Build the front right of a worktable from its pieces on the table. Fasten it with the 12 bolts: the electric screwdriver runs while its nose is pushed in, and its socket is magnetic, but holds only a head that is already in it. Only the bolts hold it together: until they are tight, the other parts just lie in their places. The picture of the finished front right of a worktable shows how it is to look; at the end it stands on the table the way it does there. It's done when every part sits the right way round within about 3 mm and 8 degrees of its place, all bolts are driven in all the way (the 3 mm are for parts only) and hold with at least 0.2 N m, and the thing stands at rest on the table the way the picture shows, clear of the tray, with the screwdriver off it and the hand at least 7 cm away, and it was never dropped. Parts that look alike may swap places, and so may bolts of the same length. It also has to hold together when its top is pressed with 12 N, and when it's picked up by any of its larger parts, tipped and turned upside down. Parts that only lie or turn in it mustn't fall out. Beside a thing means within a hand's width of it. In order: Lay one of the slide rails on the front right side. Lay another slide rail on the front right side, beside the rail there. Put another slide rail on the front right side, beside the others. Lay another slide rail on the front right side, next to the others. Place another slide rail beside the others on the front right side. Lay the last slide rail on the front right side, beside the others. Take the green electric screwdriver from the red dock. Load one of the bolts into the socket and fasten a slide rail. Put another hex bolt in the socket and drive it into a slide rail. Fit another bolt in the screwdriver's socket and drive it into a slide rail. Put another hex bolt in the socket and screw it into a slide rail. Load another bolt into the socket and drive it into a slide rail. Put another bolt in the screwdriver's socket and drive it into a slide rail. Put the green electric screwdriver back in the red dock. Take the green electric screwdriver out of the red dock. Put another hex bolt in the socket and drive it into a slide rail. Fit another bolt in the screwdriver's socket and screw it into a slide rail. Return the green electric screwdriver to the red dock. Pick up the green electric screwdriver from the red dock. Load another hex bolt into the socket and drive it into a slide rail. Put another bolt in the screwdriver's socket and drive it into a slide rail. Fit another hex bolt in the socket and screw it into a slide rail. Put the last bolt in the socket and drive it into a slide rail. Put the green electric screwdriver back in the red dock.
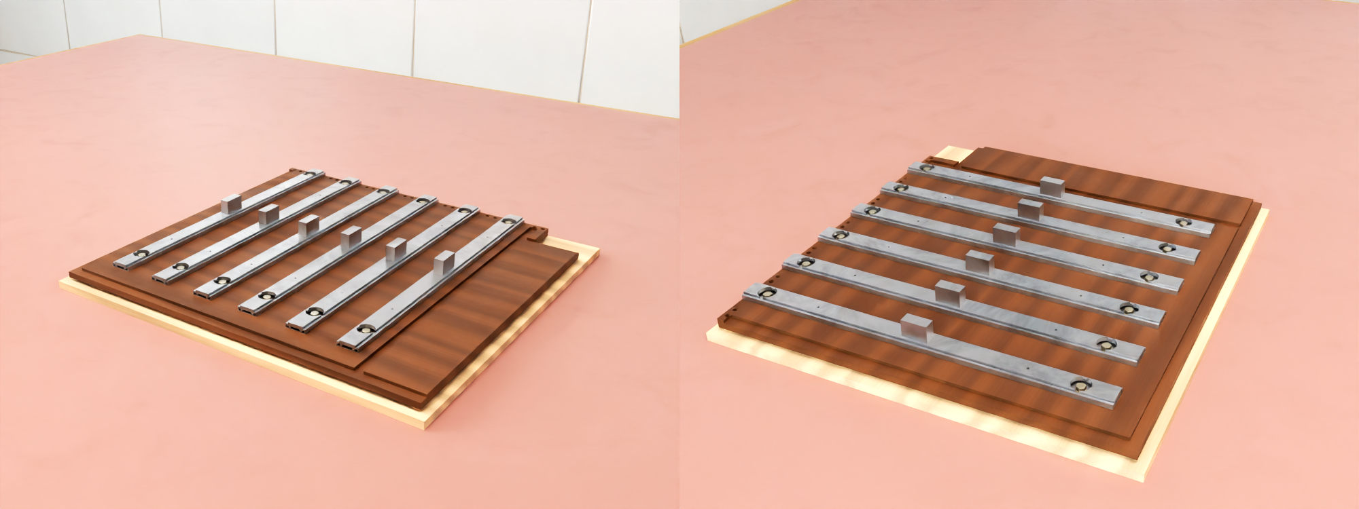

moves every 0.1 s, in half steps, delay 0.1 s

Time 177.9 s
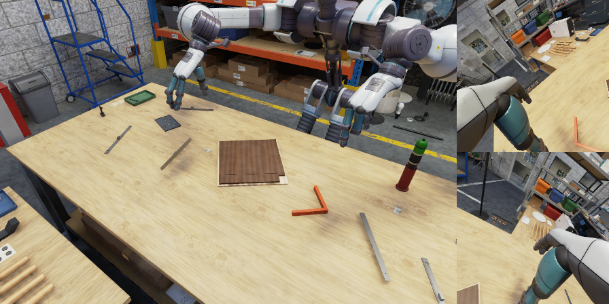C537 R463621490500600499431500428119t521487652i530630654m506630655e454583622 L589618422501600500575499566069t522506653i522386654m508446593e719585462

R484502534e497498540 L585556501503528501500t500490500i500511494
R482504542500496500500 L584556499503530498500t499489500i501511488
R480504546 L581556498503530498500t500490497i502510484
R476504548502496499500 L583556497504528500500t501489491i503509487
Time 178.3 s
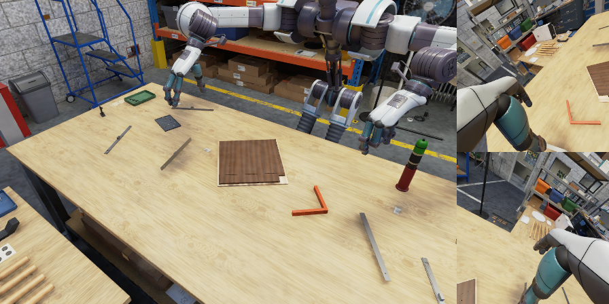C537 R460621498500600499432499427119t521487652i530630654m506630655e454583630 L607630422502600501587498549049t522493653i522401648m508446593e735583475

R476502548502496499500 L587558495504528500500t502489484i502509493
R476500548500496500500 L588560494503528498500t502491483i501509498
R476500548500496500500e505496554 L588560494503528498500t501491489i501506500e527496536
R474500549 L588560497503528498500t501491495i501505500
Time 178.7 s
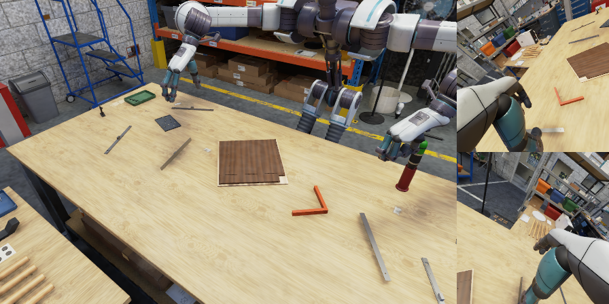C537 R455622508500600499434499425119t521487652i530630654m506630655e454584642 L625643421503600503595496530028t524478638i525413635m508446593e744579486

R475502550500496500500 L589560499503530496500t500490499i501505500
R475506550 L591564500503530496500
R475504550502496499500 L588562497503528496500t500497500
R477502549502496499500 L587560495503528496500t500499500
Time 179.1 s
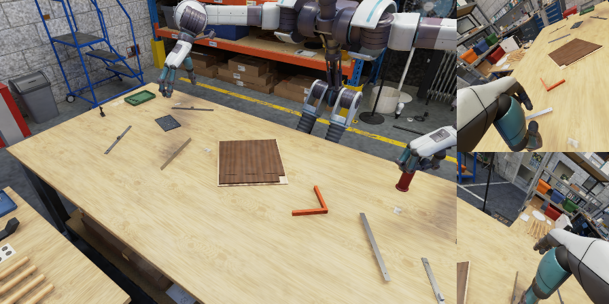C537 R449622519499600499436499423119t521487652i530630654m506630655e456585654 L644656421505600503600495508014t524468634i526420636m508446593e748578492

R476502548500496500500 L586556498503530496500t500498500e507508508
R475502546 L589556499503530496500
R474502549499496498500 L590556501502528495500t500499499i500502499m500500499
R474508551502496499500 L590558501502528495500t500498500i499500500m500499500
